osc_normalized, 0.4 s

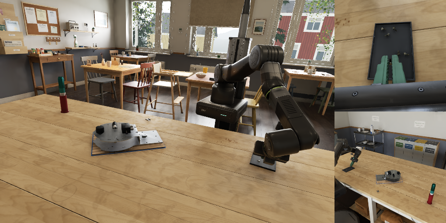R 491 341 803, -74 -16 -65, -17 98 -5, 6. Base. Camera 1309 374 1227, -80 -50 -34, -55 84 5

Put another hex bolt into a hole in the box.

[0.201, -0.446, 0.069, -0.328, -0.215, -0.451, 0.94, 0.000, 0.000, 0.000]
